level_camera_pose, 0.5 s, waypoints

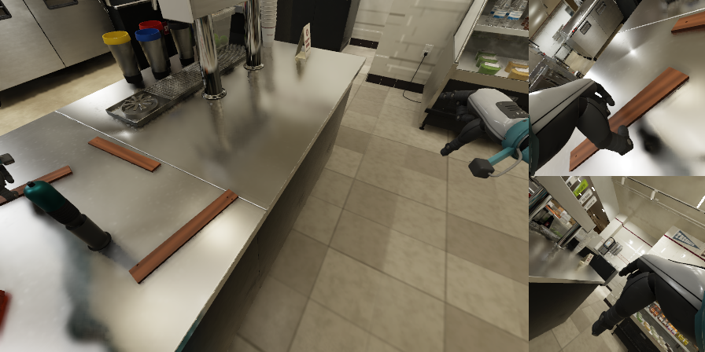R 380 274 396, 0 77 64, 0 -64 77, 72, tips 15 -12 123, 15 105 124, 6 44 75. L -683 481 382, -1 100 0, 69 1 -73, 30, tips 16 -16 107, 16 -78 108, 6 -44 74. Base. Head 0 48. Camera 496, 0 74 67, 100 0 0
R595569349500577564500436577072t500500500i500500500m500500500 L329620345499600500569501427030t500500500i500500500m500500500 B500500500 E500500

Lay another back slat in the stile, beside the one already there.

Rt500500501 L329625345499600500569501427031
